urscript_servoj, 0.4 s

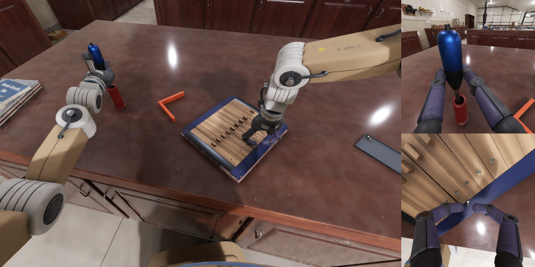R joints 105 25 -126 88 -60 12 -111, 441 -262 36, 0 0 -100, -12 -99 0, 14, tips 0 -16 130, 0 15 131. L joints 47 4 -17 59 7 -19 105, 755 236 203, 99 -3 -10, -3 -100 3, 25, tips 0 -8 150, 0 -49 156. Torso joints 437. Base. Head -8 50. Camera 105 -11 541, 63 -9 -77, -14 -99 0
servoj([1.8325, 0.4362, -2.2033, 1.5311, -1.0392, 0.2133, -1.9323]) # right
rq_move(226) # right
set_thumb([0.000, -0.016, 0.130]) # right
set_index([0.000, 0.015, 0.131]) # right
servoj([0.8188, 0.0637, -0.3036, 1.0294, 0.1174, -0.3359, 1.8366]) # left
rq_move(205) # left
set_thumb([0.000, -0.008, 0.150]) # left
set_index([0.000, -0.049, 0.156]) # left
set_torso([0.437])
set_base([0.000, 0.000, 0.0000])
set_head([-0.1412, 0.8735])

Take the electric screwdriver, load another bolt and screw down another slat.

servoj([1.8031, 0.4366, -2.1918, 1.5207, -1.0398, 0.1945, -1.9438]) # right
servoj([0.8249, 0.0809, -0.3394, 1.0238, 0.1264, -0.3356, 1.8702]) # left
rq_move(234) # left
set_thumb([0.001, -0.062, 0.099]) # left
set_index([-0.001, 0.027, 0.139]) # left
set_torso([0.438])
set_base([0.000, 0.000, 0.0001])
set_head([-0.1402, 0.8737])
